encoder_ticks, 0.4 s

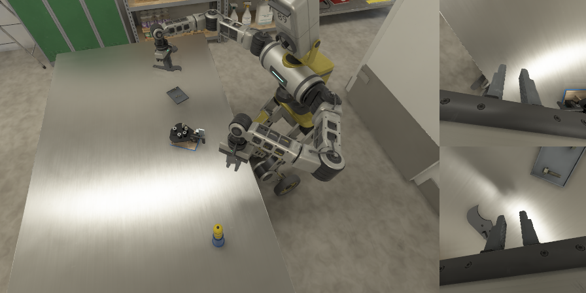R joints 97 71 -98 67 -83 95 42, 433 -525 850, -8 8 -99, 73 69 -1, 24. L joints 101 49 -87 104 -91 99 -92, 462 231 932, 15 10 -98, 56 -83 0, 23. Torso joints 292. Base. Camera 715 603 1743, -26 -49 -83, -88 48 0
3156,2858,929,2807,1101,3126,2528,24,3196,2607,1061,3231,1018,3176,1001,23,292,0,0,2048

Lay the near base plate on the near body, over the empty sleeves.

3110,2899,933,2690,1066,3047,2373,24,3197,2607,1061,3231,1018,3176,1002,23,292,0,0,2048
